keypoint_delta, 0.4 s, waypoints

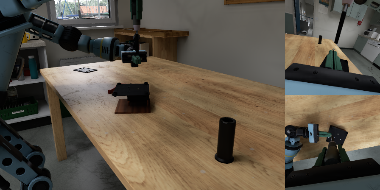R -24 0 979, 0 100 0, 49 0 -87, 35. L -24 178 998, 18 5 -98, -98 0 -18, 2. Base. Camera 356, -1 31 95, 100 2 0

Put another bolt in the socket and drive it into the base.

R500506510518500471483500531 L498505500505488500497488498
